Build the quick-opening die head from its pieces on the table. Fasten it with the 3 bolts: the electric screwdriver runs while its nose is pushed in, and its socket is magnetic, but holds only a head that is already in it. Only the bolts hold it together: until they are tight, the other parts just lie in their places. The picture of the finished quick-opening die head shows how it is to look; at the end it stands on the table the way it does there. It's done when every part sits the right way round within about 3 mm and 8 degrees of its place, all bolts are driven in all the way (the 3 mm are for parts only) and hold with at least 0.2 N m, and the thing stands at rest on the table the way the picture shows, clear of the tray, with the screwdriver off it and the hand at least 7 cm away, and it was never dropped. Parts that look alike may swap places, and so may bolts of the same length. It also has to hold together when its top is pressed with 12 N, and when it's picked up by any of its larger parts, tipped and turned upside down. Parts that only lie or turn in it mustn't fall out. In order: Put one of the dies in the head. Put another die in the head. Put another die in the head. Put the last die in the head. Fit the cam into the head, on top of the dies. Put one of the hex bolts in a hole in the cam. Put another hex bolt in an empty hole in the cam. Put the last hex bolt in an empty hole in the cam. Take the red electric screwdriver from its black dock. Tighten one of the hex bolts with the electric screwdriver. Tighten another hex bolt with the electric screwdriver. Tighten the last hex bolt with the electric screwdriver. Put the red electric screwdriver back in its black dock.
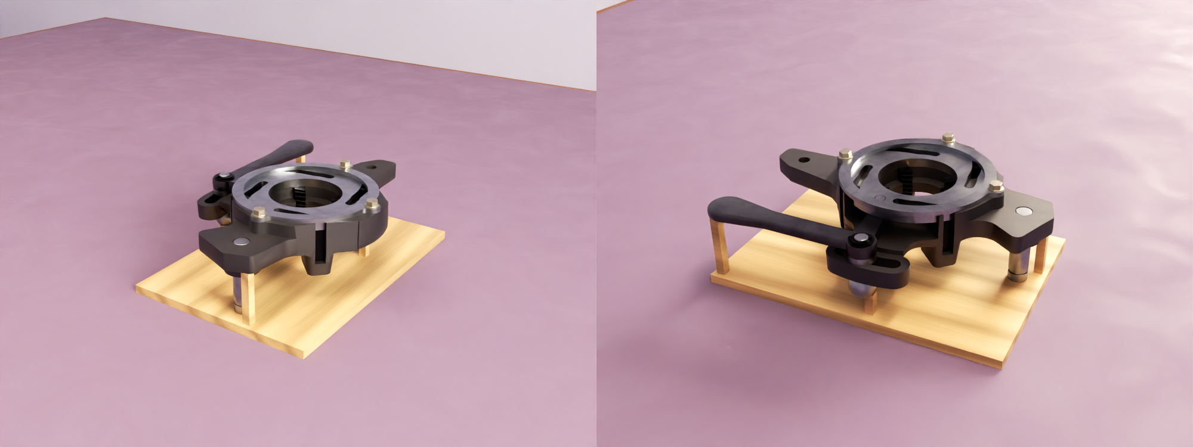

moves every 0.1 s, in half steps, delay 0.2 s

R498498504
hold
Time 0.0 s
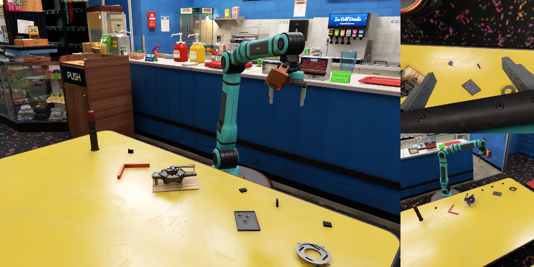C519 R586578560501600500591499457110

hold
hold
hold
R499496502
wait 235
B500501500
B504507500
B511519500
B518533500
B524545500
B528552500
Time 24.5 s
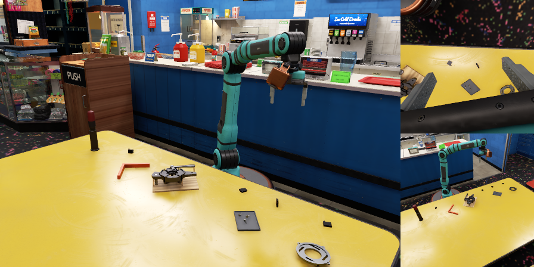C519 R587577557501600499591499458110

B529554500
B528552500
B524545500
B519534500
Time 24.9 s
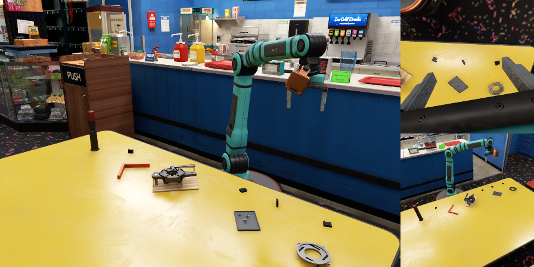C519 R603578536501600500591499457110

B511520500
hold
hold
hold
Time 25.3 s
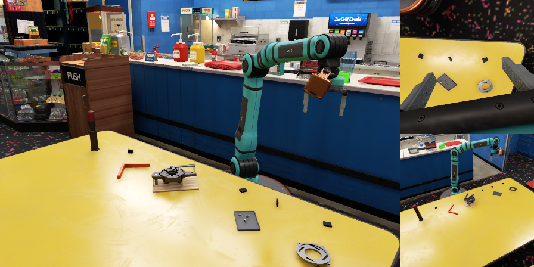C519 R611578525501600500591499458110

hold
hold
hold
hold
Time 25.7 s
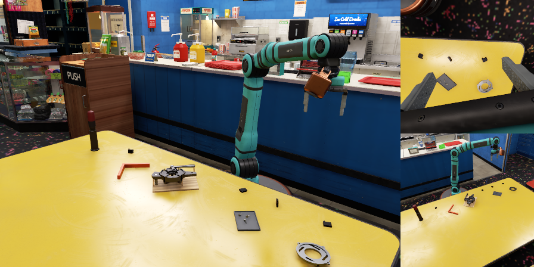C519 R611578526501600500591499457110

hold
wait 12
R498506499500500500460
R498520490497498501460
R497546477496496500460
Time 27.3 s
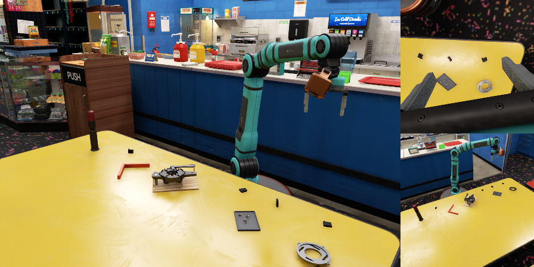C519 R611578526501600500591499457110

R497576460493494501460
R496602446492492503460
R497620438491490505474
R498626436490490504500
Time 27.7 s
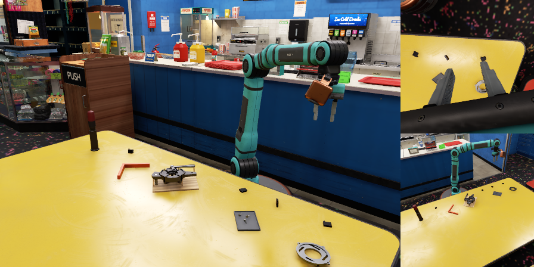C519 R610585522501600498591499459033

R500626437490490504500
R501628435488490504500
R500632433488490504500
R496634431488488504500
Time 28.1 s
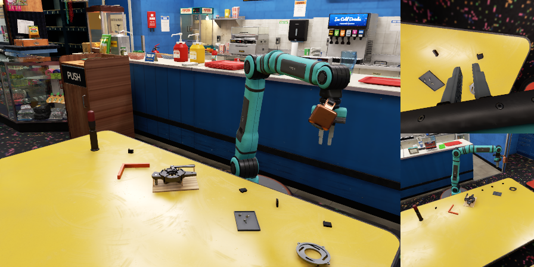C519 R610607510498600493594499465018

R496636431488488502500
R495634429488490502500
R498632428488490502500
R498628428488490502500
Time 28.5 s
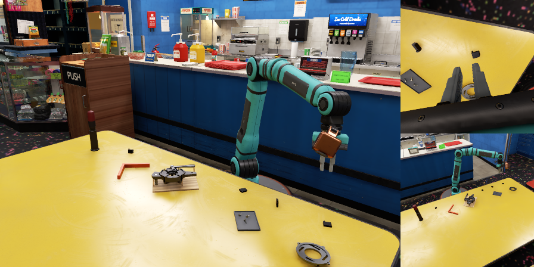C519 R610626500497599487595499470018

R499626430488490502500
R499612441490492502500
R500592459493494501500
R499564476
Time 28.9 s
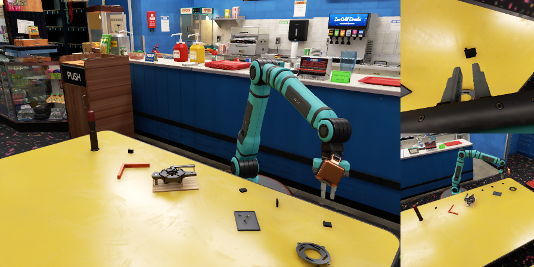C519 R610646489497598482597499475018

R500534489496498500500
hold
hold
hold
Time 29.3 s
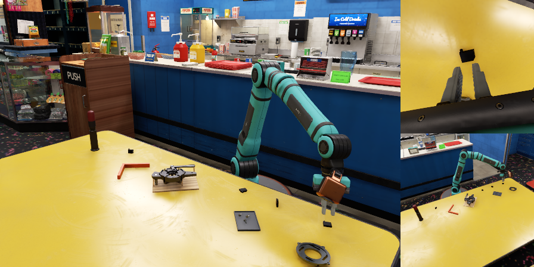C519 R610656484496598479597499477018

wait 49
R498498504497500501500
R500500506488500502500
R498502510474500506500
R496504514454502511500
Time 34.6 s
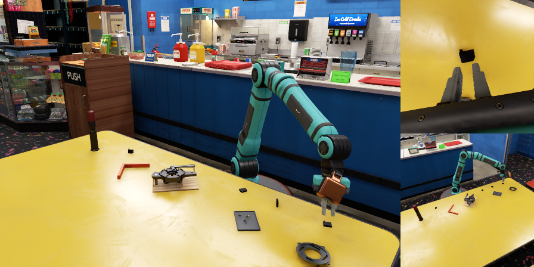C519 R610657484496598478597499477018

R497506518440502514500
R499510519436502514500
R499510517438500513500
R501510518443500513500
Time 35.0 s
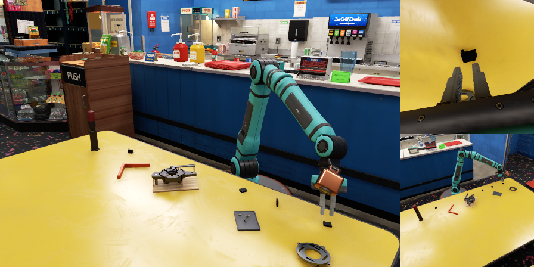C519 R609658486490590458597500476018

R502508516447500513500
R504506517450500512500
R502508516452500511500
R504512512462498508500
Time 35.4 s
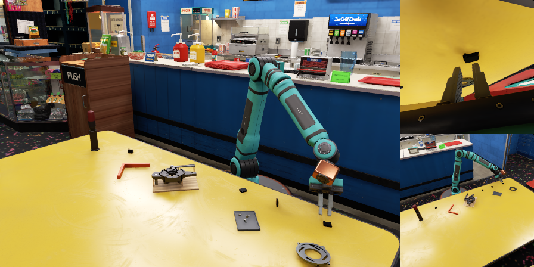C519 R609660488483572433597500475018

R503516508474498504500
hold
hold
hold
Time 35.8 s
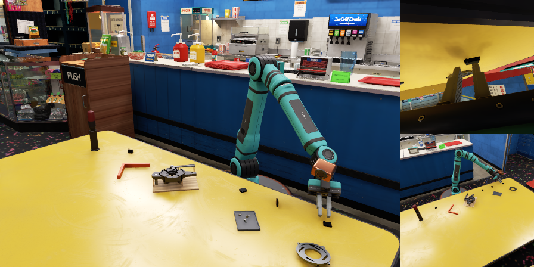C519 R609662490480558421597499475018

hold
hold
R499498502
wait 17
R500500500
R500504496498500499500
R498508488
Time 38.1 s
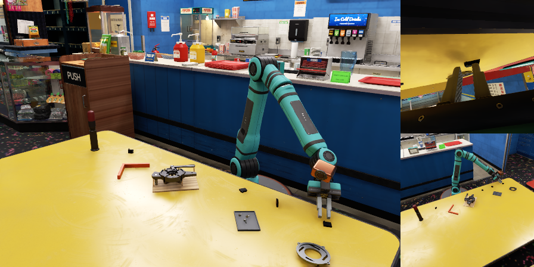C519 R609663490480557420597499475018

R497506486
R496502488
hold
hold
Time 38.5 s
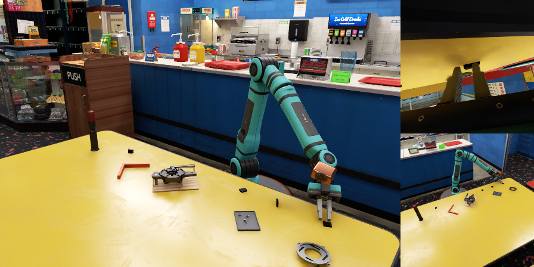C519 R609665488480556420597499475018

hold
R499498502499500502482
hold
hold
hold
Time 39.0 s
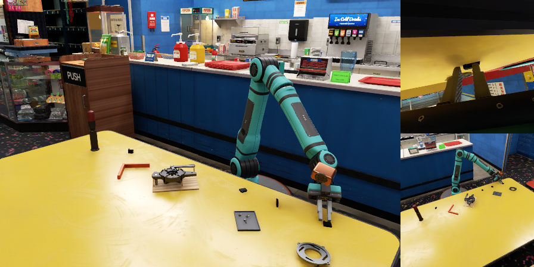C519 R609665487480556420597499475018

hold
hold
hold
hold
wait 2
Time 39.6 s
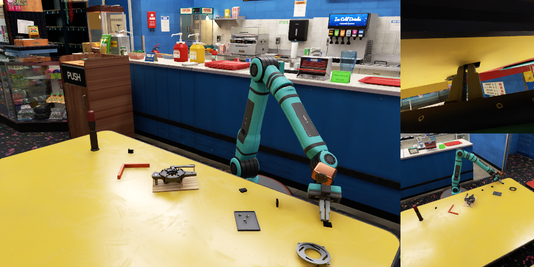C519 R609665487480556420597500475004

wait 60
R499496502
R499484502
R494466504501500498500
R476450510508498497500
R455440520515494495500
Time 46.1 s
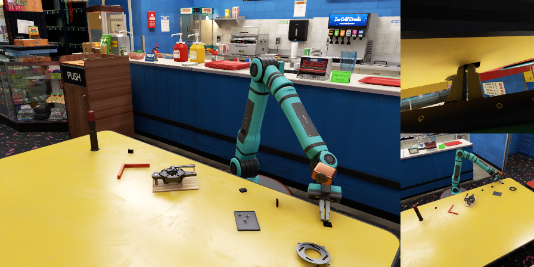C519 R609665487480556420597500475004

R435450527524488495500
R421464534528484494500
R416480536531482493500
R413488537532482496500
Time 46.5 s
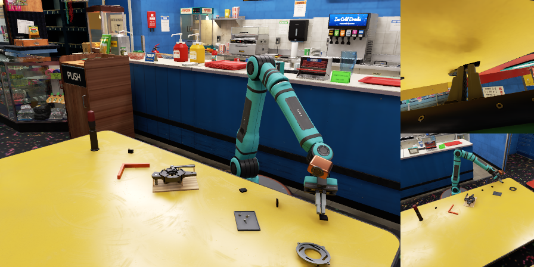C519 R604657489483561423597499478004

R411492537532484496500
R409494536532484496500
R401494539536482497500
R391492544540478497500
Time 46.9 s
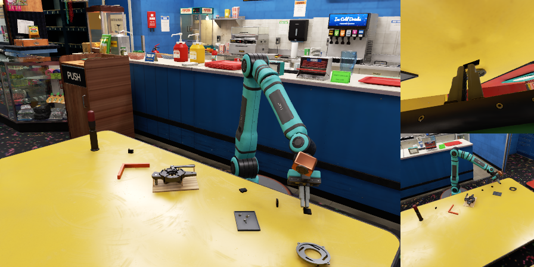C519 R591655495491573433599500487004

R382492550546476498500
R373492556550474499500
R366494557552474500500
R361494557551472502500
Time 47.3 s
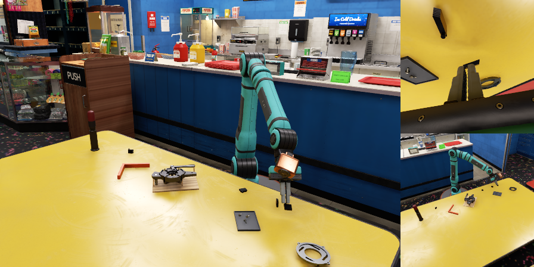C519 R575655501498585448600500496004

R358494556552472504500
R358494556553472509500
R360494556552474511500
R361494557553474513500
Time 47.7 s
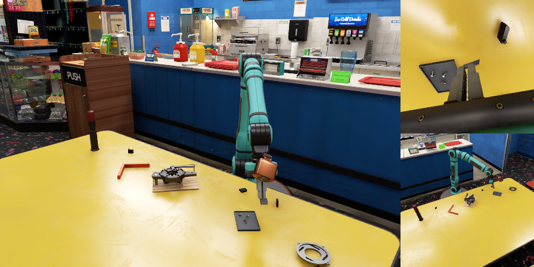C519 R554654509504596472599499511004

R362494555552474515500
R362494555551474517500
R359496554551474519500
R356496555550474521500
